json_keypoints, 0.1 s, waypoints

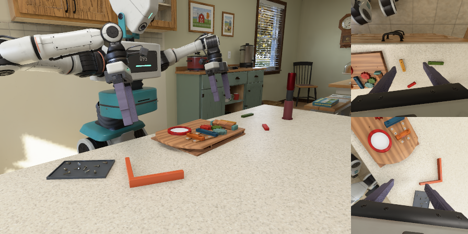R 371 -308 110, 26 -3 -96, 59 -78 19, 108. L 446 212 109, 26 -3 -97, 12 99 0, 94. Base. Camera 865 -774 283, -56 79 -25, 82 57 -2
{"right": {"points": [338.9, -304.6, 225.2, 332.7, -258.3, 97.5, 408.5, -358.4, 121.5]}, "left": {"points": [414.8, 215.4, 225.0, 452.7, 268.1, 109.2, 439.0, 155.3, 109.2]}, "base": [0.0, 0.0, 0.000]}

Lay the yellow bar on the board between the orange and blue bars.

{"right": {"points": [346.8, -294.7, 225.0, 340.6, -248.4, 97.3, 416.1, -348.8, 121.2]}, "left": {"points": [408.8, 228.1, 224.6, 447.6, 280.4, 108.9, 433.4, 167.6, 109.1]}, "base": [0.0, 0.0, -0.124]}
